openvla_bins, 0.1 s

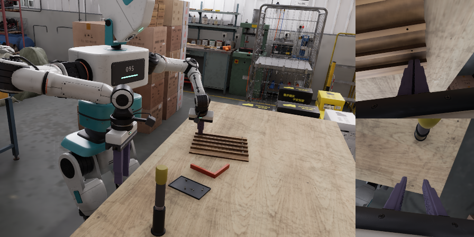R -176 180 924, -8 94 35, -23 32 -92, 38. L 130 75 1687, 3 64 77, -98 -13 15, 2. Base. Camera 678, 7 -94 -35

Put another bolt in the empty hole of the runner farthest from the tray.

128 128 128 128 128 128 75 128 128 128 128 128 128 32 128 128 128
